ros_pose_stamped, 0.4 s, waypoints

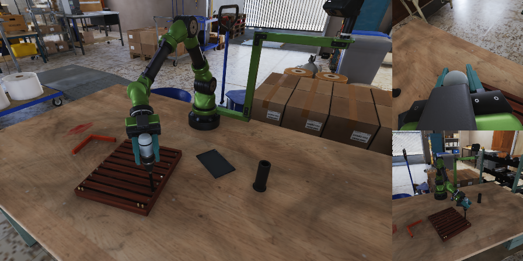R 550 117 201, 58 58 -58, 71 -71 0, 41. Camera 871 459 586, -72 -42 -54, -51 86 1
pose: {position: {x: 0.5504, y: 0.1172, z: 0.2009}, orientation: {x: -0.821, y: -0.340, z: -0.423, w: 0.176}}
gripper: {position: 0.0413}

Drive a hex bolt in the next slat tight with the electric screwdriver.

pose: {position: {x: 0.5487, y: 0.1185, z: 0.1952}, orientation: {x: -0.822, y: -0.339, z: -0.420, w: 0.179}}
gripper: {position: 0.0316}
